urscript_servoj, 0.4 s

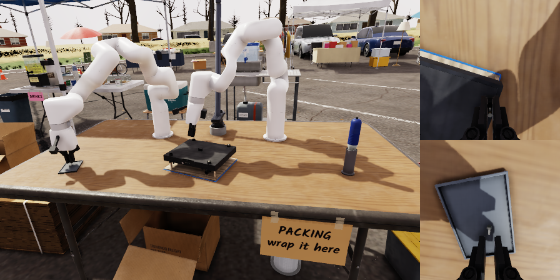R joints 4 35 -41 112 29 45 -65, 493 -628 42, -4 -1 -100, 19 -98 0, 11. L joints 101 7 -44 134 22 33 131, 304 -77 117, -1 -21 -98, -100 0 1, 6. Camera 1441 247 524, -91 -19 -36, -19 98 -5
servoj([0.0627, 0.6024, -0.7105, 1.9619, 0.5111, 0.7931, -1.1292]) # right
rq_move(224) # right
servoj([1.7681, 0.1142, -0.7679, 2.3413, 0.3770, 0.5729, 2.2801]) # left
rq_move(239) # left

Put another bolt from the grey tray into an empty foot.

servoj([1.7626, 0.1316, -0.7586, 2.3374, 0.4015, 0.5665, 2.2643]) # left
rq_move(254) # left
